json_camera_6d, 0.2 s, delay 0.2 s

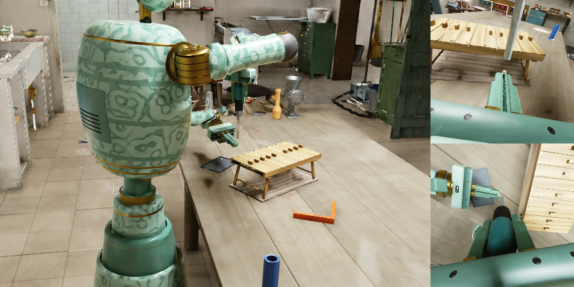R 92 -170 1804, -2 94 33, 87 18 -46, 31. L 76 0 1883, 53 50 -68, -84 20 -50, 2. Base. Camera 1507, 2 -94 -34
{"right": {"position": [0.092, -0.170, 1.804], "rotation": [0.493, -0.278, 0.824, 0.870, 0.176, -0.460], "gripper": 0.031}, "left": {"position": [0.076, 0.000, 1.883], "rotation": [0.113, -0.840, -0.531, -0.840, 0.205, -0.503], "gripper": 0.002}, "base": [0.000, 0.000, 0.000]}

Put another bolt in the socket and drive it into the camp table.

{"right": {"position": [0.082, -0.168, 1.817], "rotation": [0.564, -0.270, 0.780, 0.826, 0.204, -0.526], "gripper": 0.000}, "left": {"position": [0.076, 0.007, 1.896], "rotation": [0.121, -0.877, -0.465, -0.842, 0.158, -0.516], "gripper": 0.003}, "base": [0.000, 0.000, 0.000]}
